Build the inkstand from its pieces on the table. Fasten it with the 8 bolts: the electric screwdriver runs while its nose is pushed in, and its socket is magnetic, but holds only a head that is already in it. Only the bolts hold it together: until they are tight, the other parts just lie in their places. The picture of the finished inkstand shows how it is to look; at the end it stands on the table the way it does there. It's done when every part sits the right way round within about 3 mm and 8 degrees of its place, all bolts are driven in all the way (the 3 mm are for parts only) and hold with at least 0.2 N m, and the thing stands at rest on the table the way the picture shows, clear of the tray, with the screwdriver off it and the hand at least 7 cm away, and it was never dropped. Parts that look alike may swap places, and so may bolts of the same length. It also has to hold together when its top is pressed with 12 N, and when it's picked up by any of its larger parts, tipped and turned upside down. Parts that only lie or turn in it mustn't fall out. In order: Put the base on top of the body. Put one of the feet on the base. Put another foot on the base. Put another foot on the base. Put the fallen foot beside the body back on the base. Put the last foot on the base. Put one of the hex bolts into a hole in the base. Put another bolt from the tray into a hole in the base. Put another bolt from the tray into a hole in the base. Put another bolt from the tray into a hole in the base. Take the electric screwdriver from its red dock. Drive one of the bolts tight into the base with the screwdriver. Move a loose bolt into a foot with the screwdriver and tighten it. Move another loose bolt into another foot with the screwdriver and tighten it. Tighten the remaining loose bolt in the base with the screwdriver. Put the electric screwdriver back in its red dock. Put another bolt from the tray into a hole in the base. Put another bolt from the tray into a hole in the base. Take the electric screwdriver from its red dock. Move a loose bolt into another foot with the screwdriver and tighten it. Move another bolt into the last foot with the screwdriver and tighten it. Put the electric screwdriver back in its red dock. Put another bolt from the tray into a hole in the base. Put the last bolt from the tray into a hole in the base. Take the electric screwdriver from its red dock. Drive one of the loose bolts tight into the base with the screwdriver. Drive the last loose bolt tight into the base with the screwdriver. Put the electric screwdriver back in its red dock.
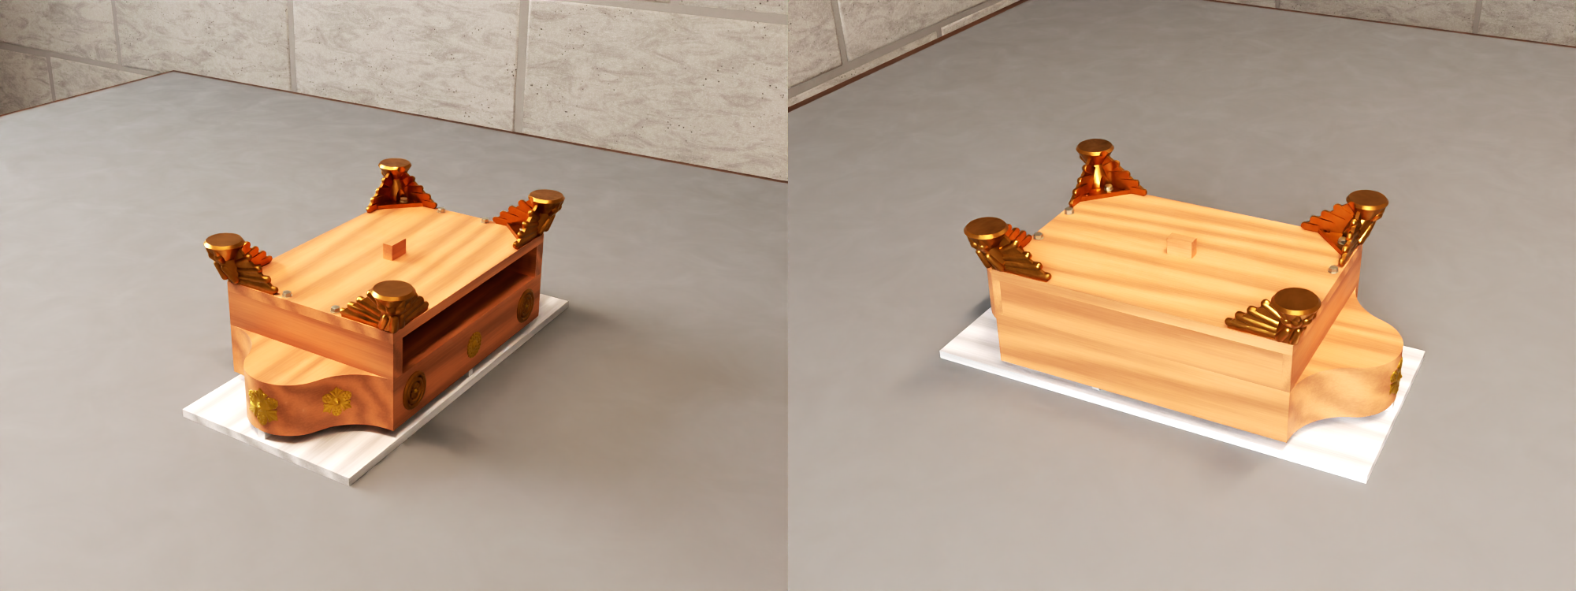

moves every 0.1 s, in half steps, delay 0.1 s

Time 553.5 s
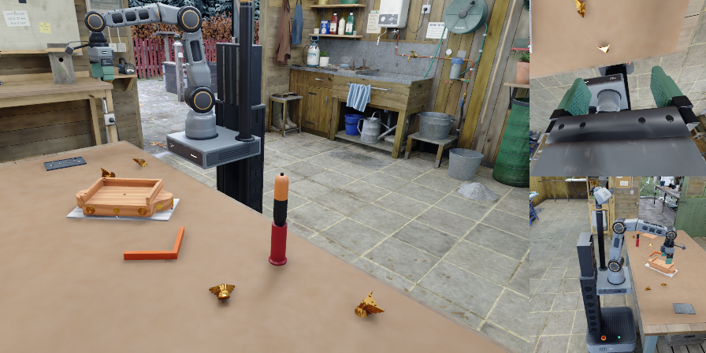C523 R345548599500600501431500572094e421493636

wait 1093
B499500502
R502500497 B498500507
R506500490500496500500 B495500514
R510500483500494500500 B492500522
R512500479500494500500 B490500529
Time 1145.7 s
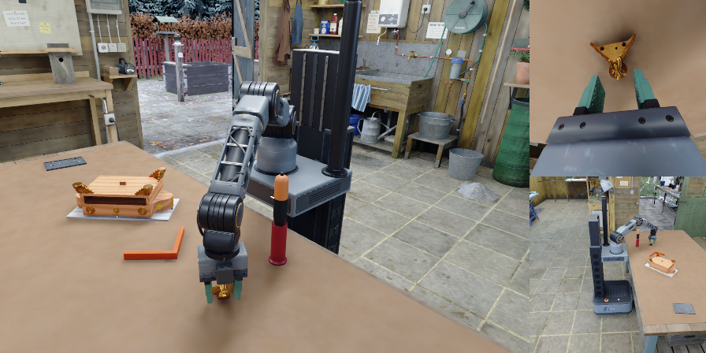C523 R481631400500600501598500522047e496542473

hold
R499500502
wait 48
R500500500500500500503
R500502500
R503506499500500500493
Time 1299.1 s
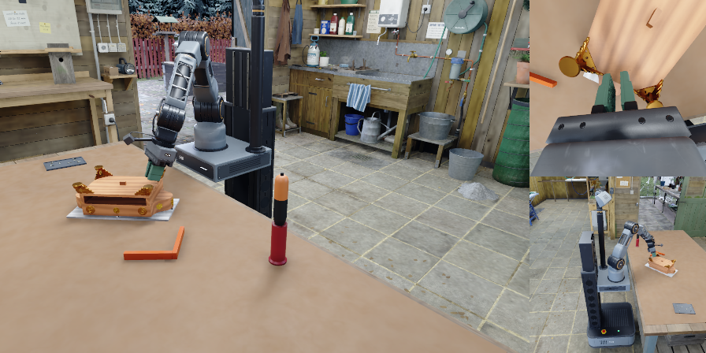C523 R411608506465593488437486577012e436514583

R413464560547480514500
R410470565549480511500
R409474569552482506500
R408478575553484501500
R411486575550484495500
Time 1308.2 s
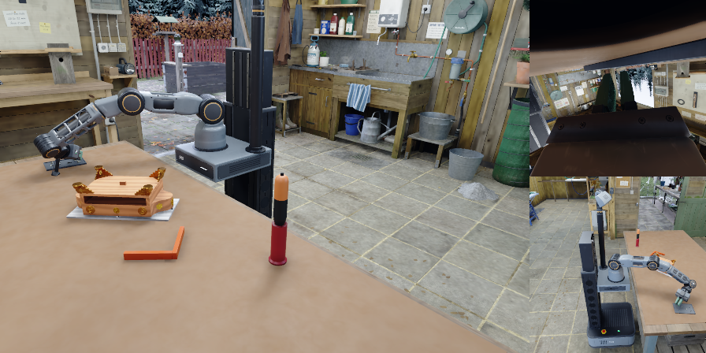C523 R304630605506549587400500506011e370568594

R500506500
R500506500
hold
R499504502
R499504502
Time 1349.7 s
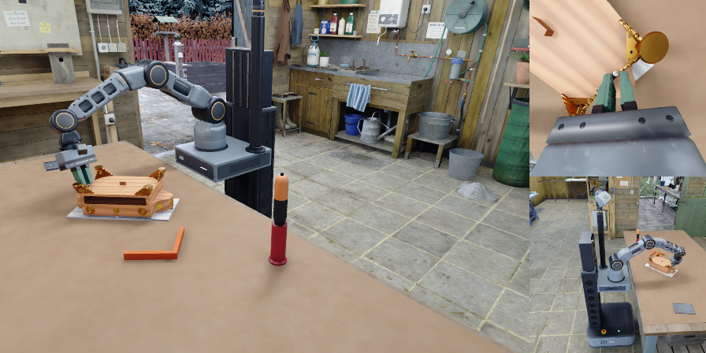C523 R363616502529593479441500419011e398539574

hold
hold
hold
hold
hold
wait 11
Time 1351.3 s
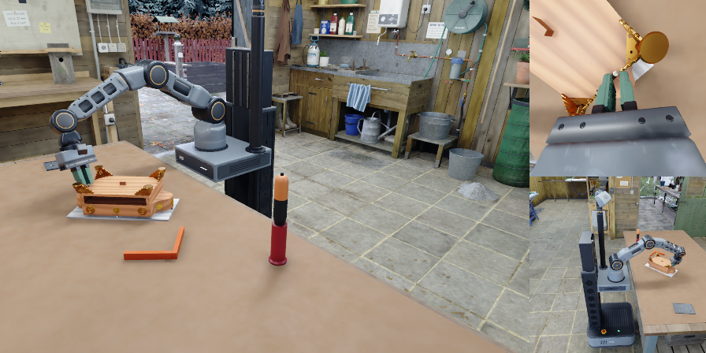C523 R363616502529593479441500419011e398539574

hold
hold
hold
hold
hold
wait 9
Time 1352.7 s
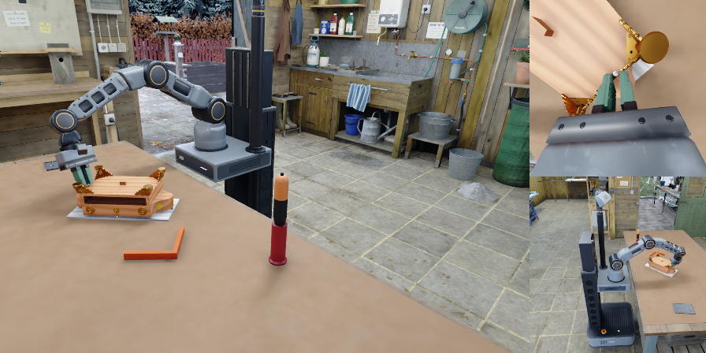C523 R363616502529593479441500419011e398539574

hold
hold
hold
hold
hold
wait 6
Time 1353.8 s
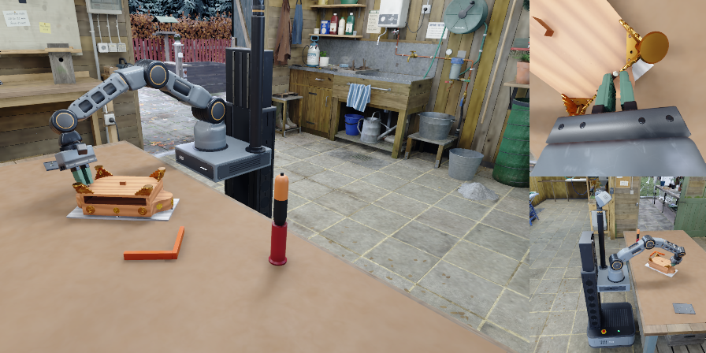C523 R363616502529593479441500419011e398539574

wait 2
R500496500
R500492500
R495484504502504501500
R488478509504508500504
R474474520507516500500
R461472530512526500500
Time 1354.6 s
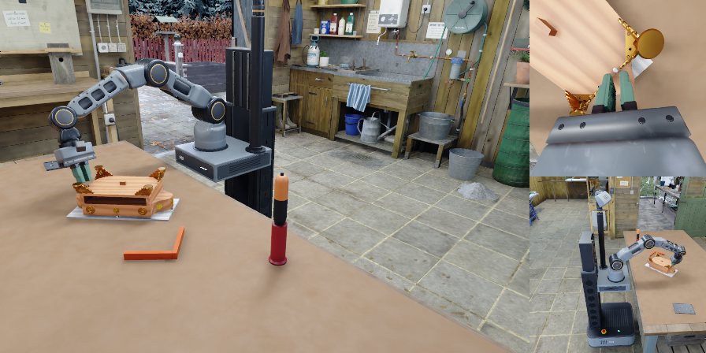C523 R361612504528594480438502422011e398538576

R445476549516540500500
R432482562520548502503
R425490574522554502500
R425494578524558503500
R428502585524556503500
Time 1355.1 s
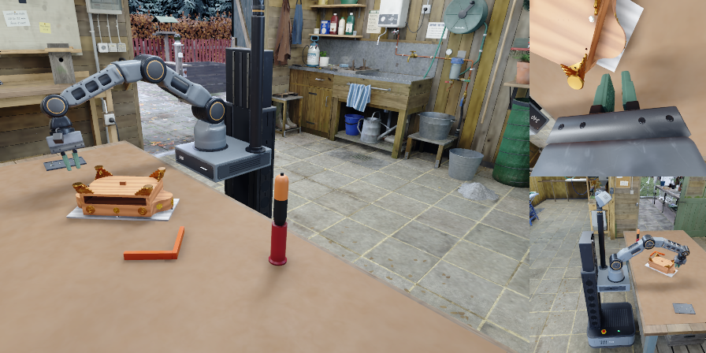C523 R345607518520597486412511453014e393535583

R431506591523554504500
R435512596521552503505
R441514595521550503503
R444518597520546502500
R447520599518544501504
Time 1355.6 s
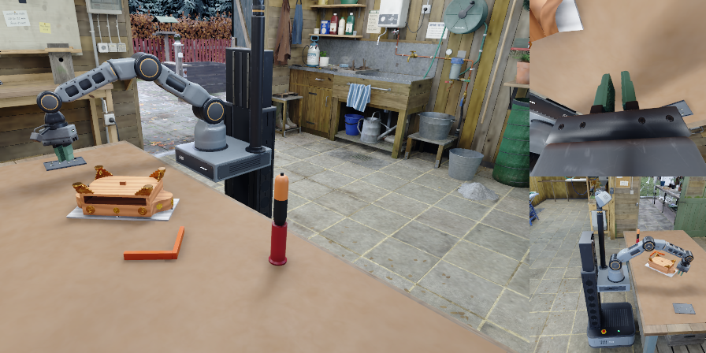C523 R328610542512599498401512501016e387535591

R449522600518542501500
R451526597518538501500
R451528597515536502500
R450528598515534502503
R450524598512530503500
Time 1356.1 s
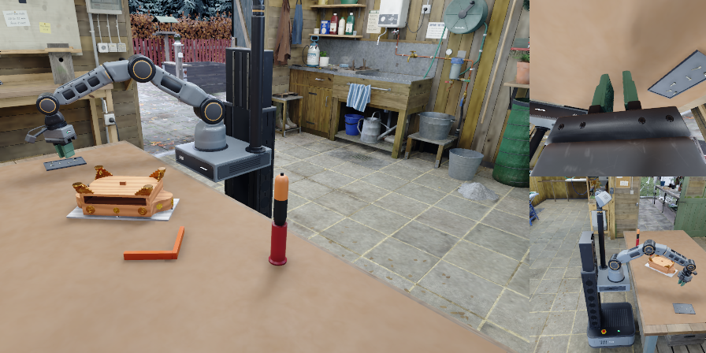C523 R315616568512599508408508538021e380539599

R450524598512528503500
R450522598511526502500
R452522595511524502500
R459526583509518501500
R469528568506514501504
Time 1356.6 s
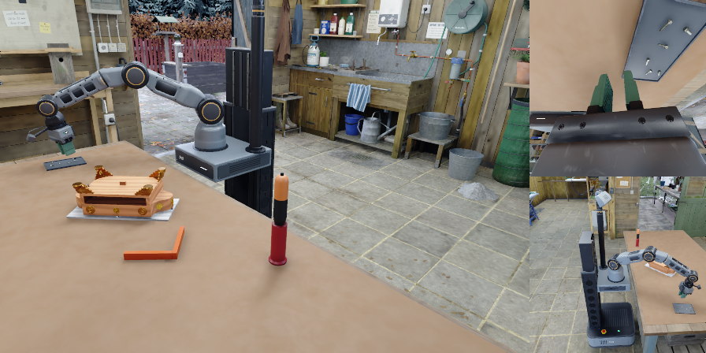C523 R302622593513598515419502559021e372547608

R477532549504510500500
R485534533504506500500
R491532515
R497526505500502500504
R500518500499502502497
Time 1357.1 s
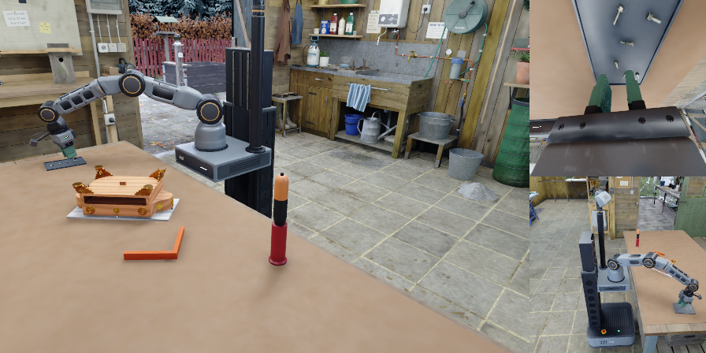C523 R297630602514598517423500564025e368554611

R500514500
hold
R500502500500498500507
hold
hold
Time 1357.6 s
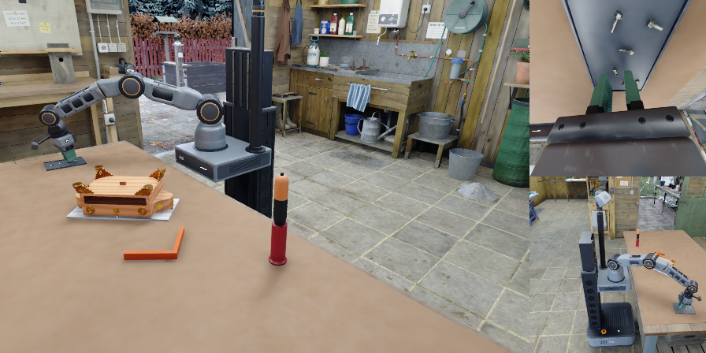C523 R297633602514598517423500564022e368555611

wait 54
R500500500500500500496
hold
R500502500500500500489
hold
R500504500500500500488
R500504500
R501506498
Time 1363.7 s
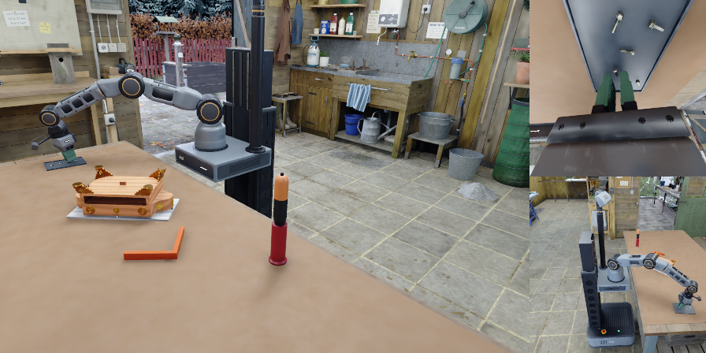C523 R297633602514598517423500564010e368555611

R501506498
R501506498
R500506500
R500506500
R500506500
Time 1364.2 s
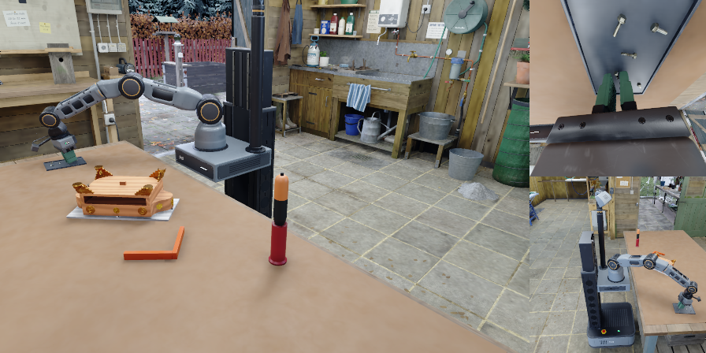C523 R297635602514598517423500564010e368556611

R500506500
hold
R500504500
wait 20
R500506500501502498489
hold
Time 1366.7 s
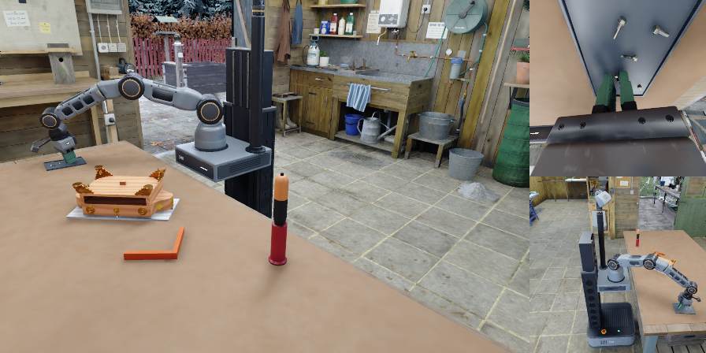C523 R297635602514598516424500564010e368556611

R500506500500500500500
hold
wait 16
R499504502
R499502502
R499496502500498500500
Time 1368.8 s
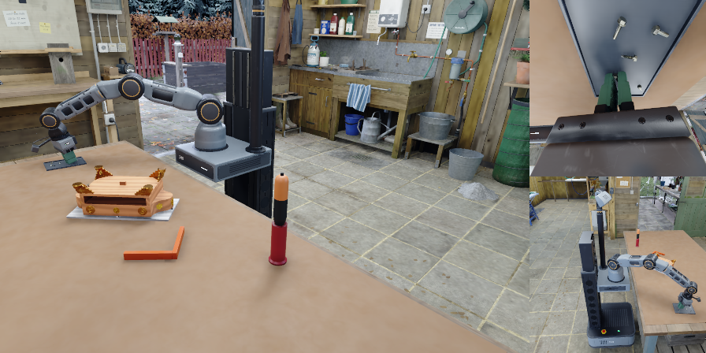C523 R297635602514598516423500564006e368556611

R500488500500494500500
R498480499500486500500
R498474499500474500500
R497474501500462500500
R496474502500450500500
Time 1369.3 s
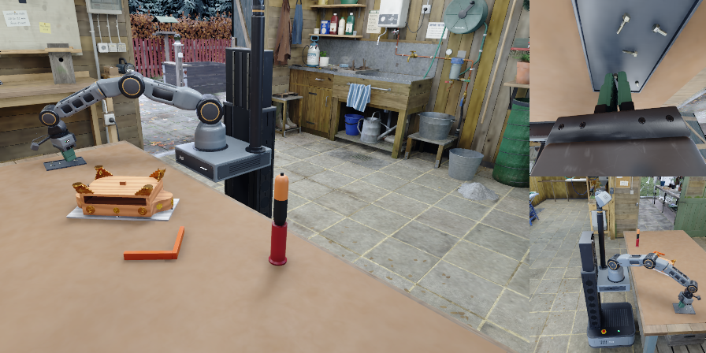C523 R297631602511598518415500553006e369553610

R495482501500440500500
R495490501500434500500
R496500500500434500500
R496510500500436500500
R496516500500440500500
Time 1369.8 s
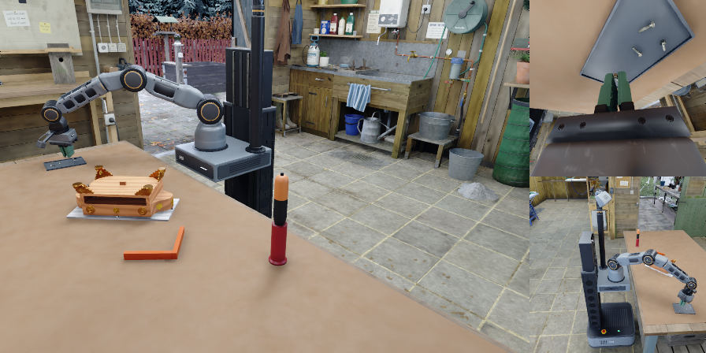C523 R296628602501598521400501501006e371547610

R497522501500450500500
R497522501502464501500
R498520499501478503500
R500514500499488502500
R500508500
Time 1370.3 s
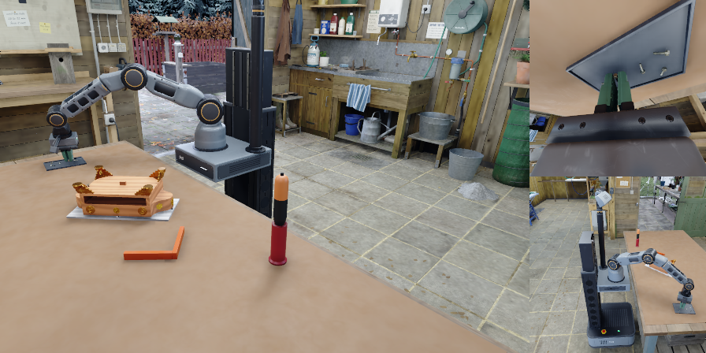C523 R295634602493598520406500467006e372546610

R500504500
hold
hold
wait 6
R500502500
R500504500
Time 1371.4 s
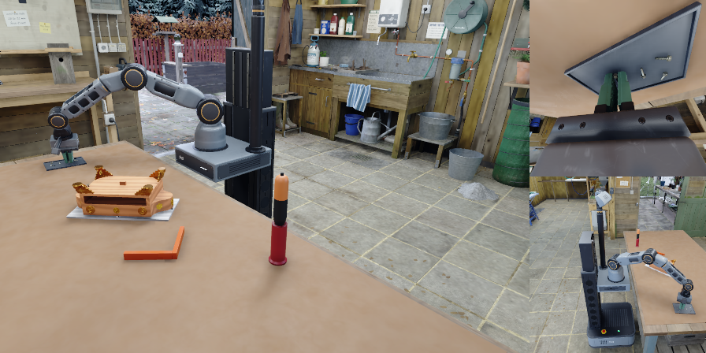C523 R295634602493598520406500466006e372547610

R500504500
R500504500
R500506500
R500506500
R500506500501500498500
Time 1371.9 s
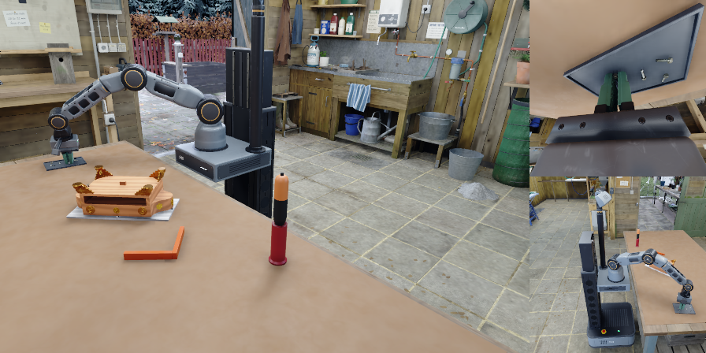C523 R295635602493598520406500466006e371547610

R500500500500500500500
R500500500500500500500
hold
hold
hold
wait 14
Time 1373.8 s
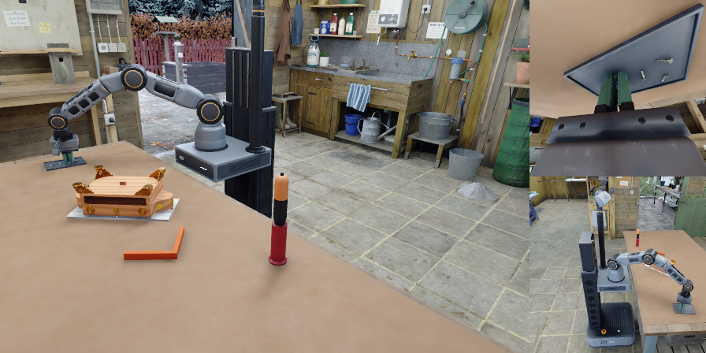C523 R295635602493598520406500466006e371547610

hold
hold
hold
R500500500500500500514
R500500500500500500505
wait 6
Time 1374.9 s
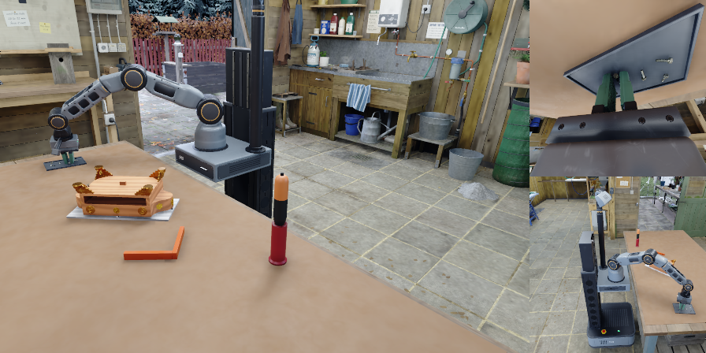C523 R295635602493598520406500466011e371547610

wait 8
R500498500
R500492500
R500488500503500499504
R499488502508500502500
R499490502516500505500
R502490501528500508500
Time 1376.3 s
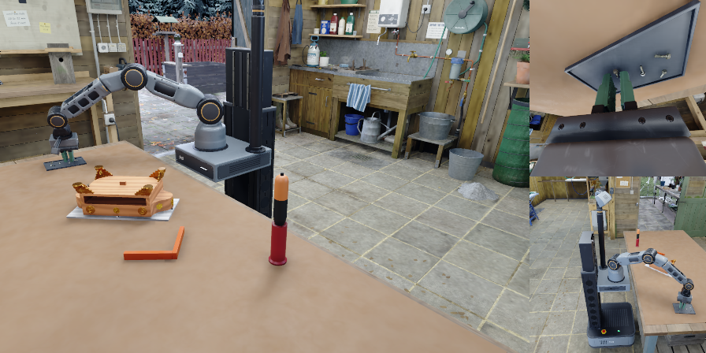C523 R295633603492596525406501466015e372546609

R502492501538502511500
R501494498545502515500
R501496498549500515505
R501494498552500518500
R501490498551500519500
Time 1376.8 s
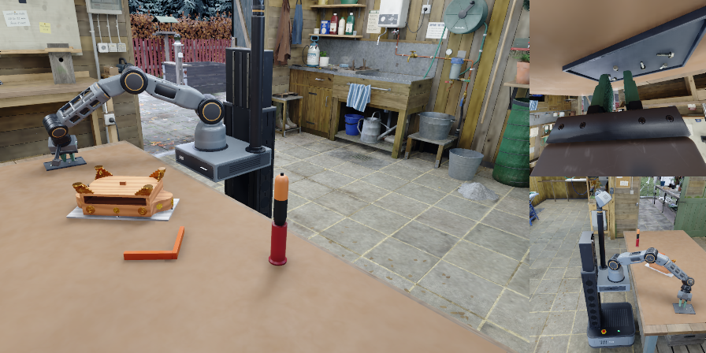C523 R295631602482580557406502467020e373549602

R500490496548500517500
R501492494540500515503
R500494496531500511500
R499494497521500508500
R501498498511500504500
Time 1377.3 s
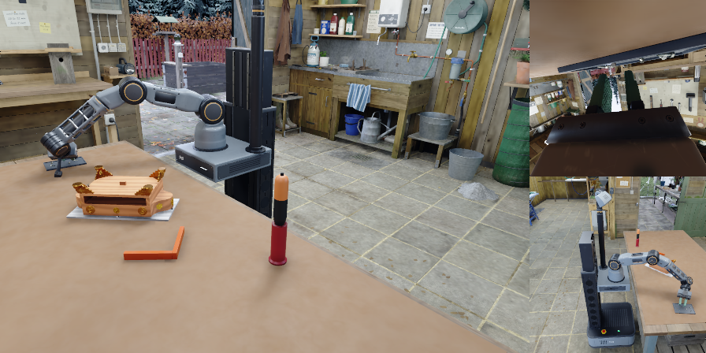C523 R295629601472551581405500468023e373558593

hold
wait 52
R500500500500500500496
R500502500500498500500
R500506500500496500489
R499508502502494501500
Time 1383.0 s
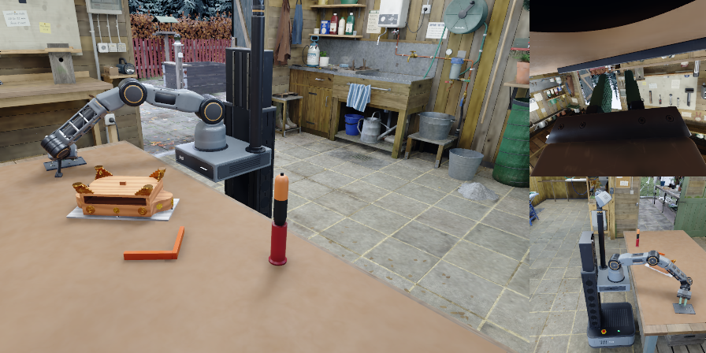C523 R295629601471550582406500467023e373558593

R499510502503492499489
R500508500
R500506500
R500506500
hold
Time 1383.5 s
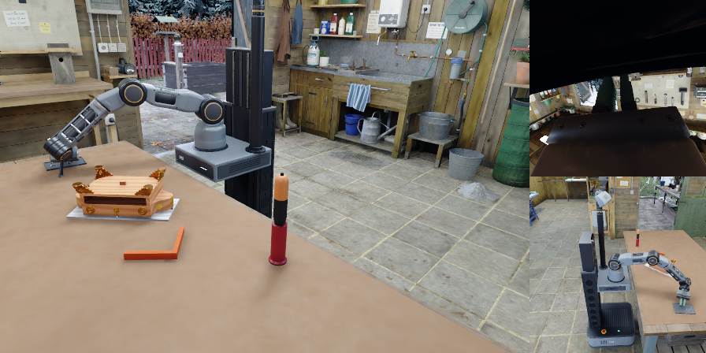C523 R295631601468549581407501463010e373559592

R500504500
R500504500
R500506500
R500504500
R500504500
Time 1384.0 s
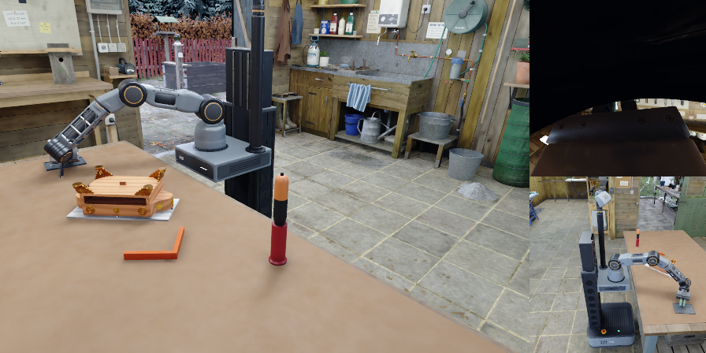C523 R295632601468549581407501463010e373560592

R500506500
hold
R500500500
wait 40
R500500500500500500489
hold
hold
hold
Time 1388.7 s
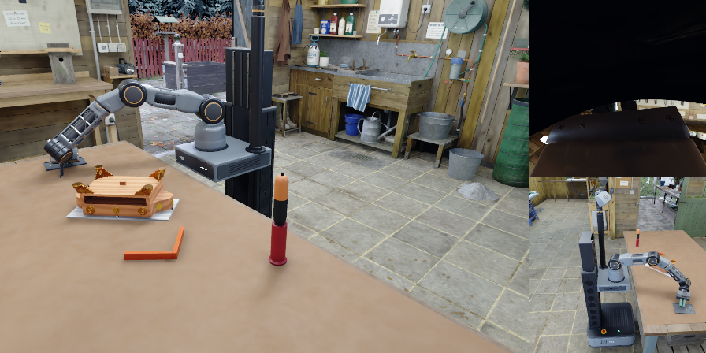C523 R295632601468549581407501463007e373560592

hold
hold
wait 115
R500494500
R501488498498500499500
R504476493498498496500
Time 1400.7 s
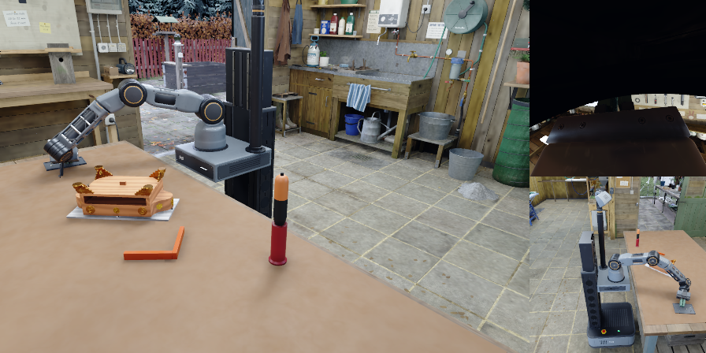C523 R295631601468549581407501463006e373558592

R512466484498498492500
R521452468499496486500
R531442453497494477500
R544438438495492469500
R555436428494490464500
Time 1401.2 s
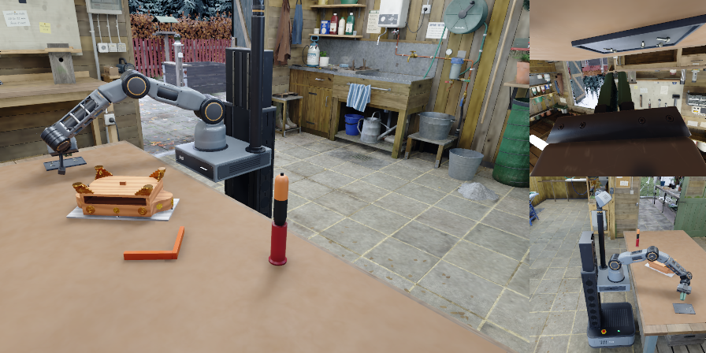C523 R302619592473556578410515458006e379549590

R559438421491486460500
R559442417488482458500
R560446415486480454500
R563450412486478454500
R564456410484472453500
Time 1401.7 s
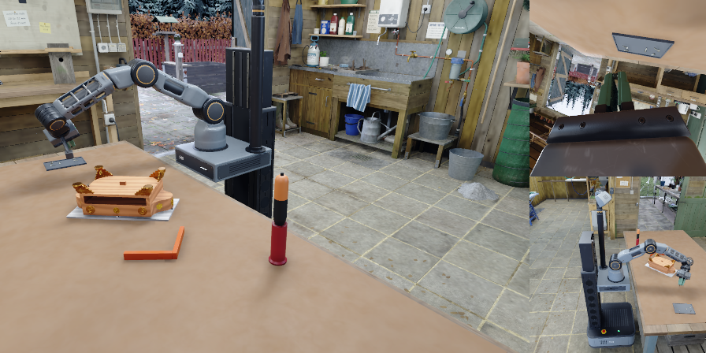C523 R318604571485571569429541442006e388539585

R566462406479468453500
R566470406478466452500
R567476405478462452500
R567486405476458451500
R567492405475456452500
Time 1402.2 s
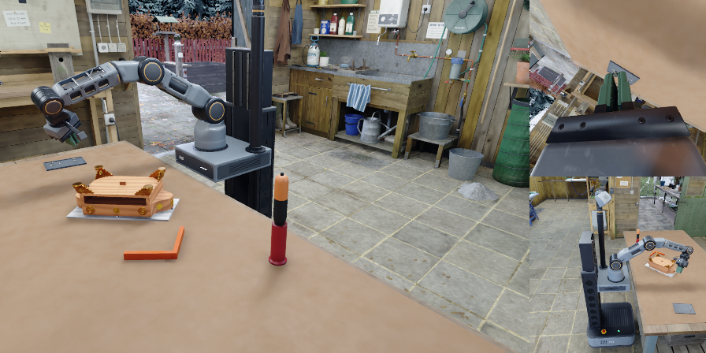C523 R335596546499586552473550418006e394538580

R566500406472454453500
R567508405470452456500
R564514410471452459500
R562518413470452461500
R558520418471452464500
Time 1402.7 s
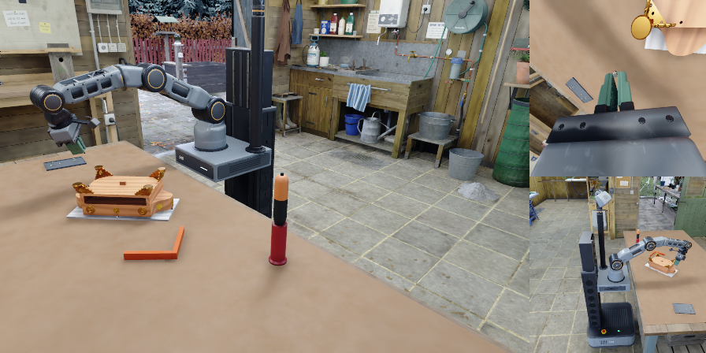C523 R352598523516593533527528408006e397544572

R553524427471454466500
R543530440477462472500
R531534456482472480500
R519538472488484488500
R511538486492492493500
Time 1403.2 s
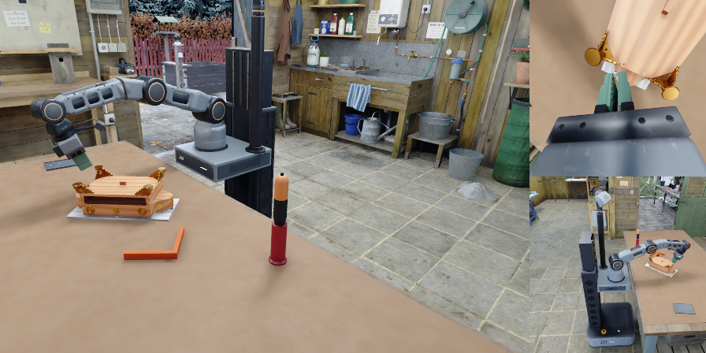C523 R362605509528593523557503418006e397554567

R504534493497496498500
R501528498
R500520500
R497512501
hold
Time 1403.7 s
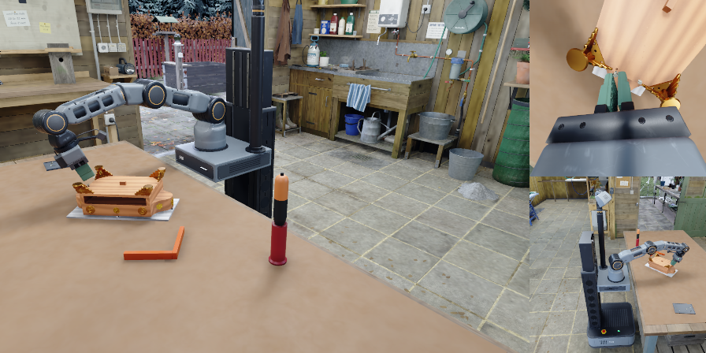C523 R362612508529593522558501419006e397555566

R500502500
hold
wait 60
R500504500
R500508500
R502510501
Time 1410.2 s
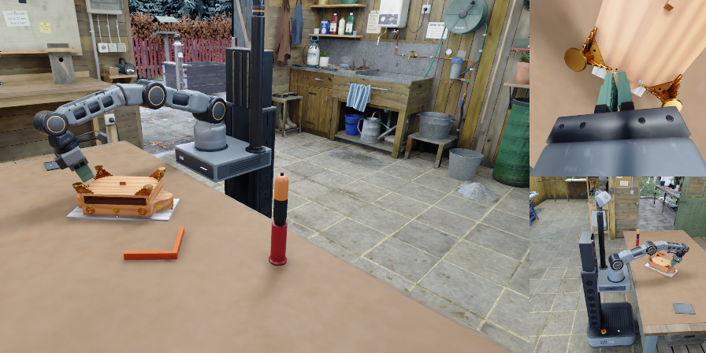C523 R363613508529593522558501419006e397556566

R501510503
R500508500
R500506500
R500504500
R500506500
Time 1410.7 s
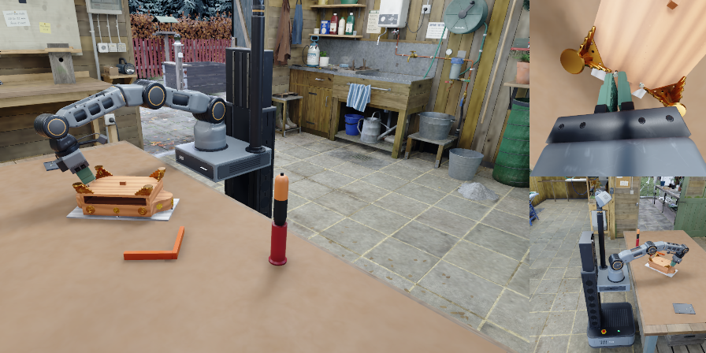C523 R363615509529593522558501419006e397556566

R500508500
hold
R500500500
hold
hold
hold
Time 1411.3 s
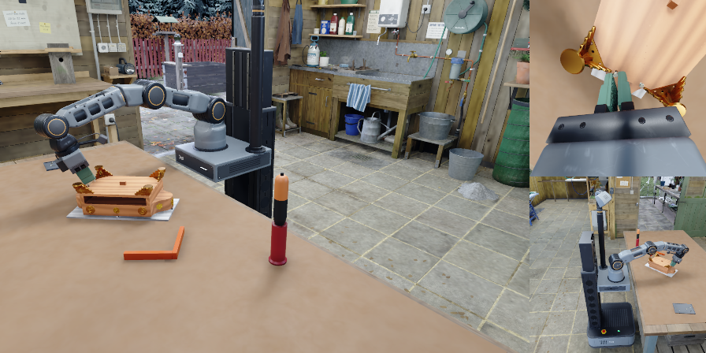C523 R363615509529593522558501419006e397556566

hold
hold
hold
hold
hold
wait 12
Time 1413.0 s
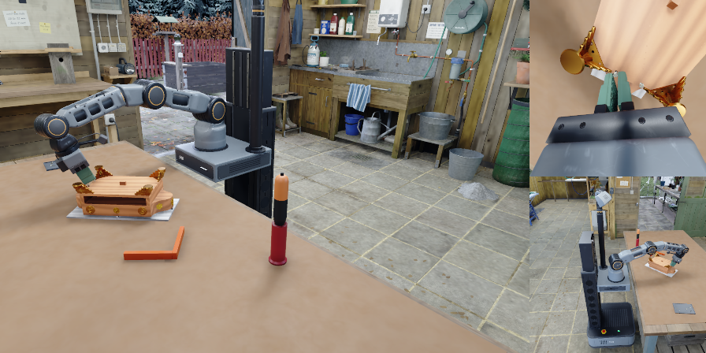C523 R363615509529593522558501419006e397555566

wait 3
R500502500
hold
R500504500
hold
hold
